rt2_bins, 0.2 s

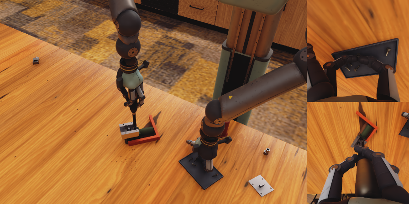R 531 -229 976, -2 -5 -100, 6 100 -5, 26, tips 0 -6 144, 23 1 146, 0 37 145, -23 0 145. L 492 75 764, -4 -4 -100, 67 74 -5, 0, tips 0 10 129, 23 -103 129, 0 -7 131, -23 -103 129. Base. Camera 1122 255 1679, -61 -39 -69, -54 84 0

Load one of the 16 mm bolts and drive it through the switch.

0 128 128 128 128 128 128 233 128 128 128 128 128 128 128 128 128 128 128 128 128 128 128 128 128 128 254 128 131 128 128 128 128 128 127 128 128 128 128 128 128 128
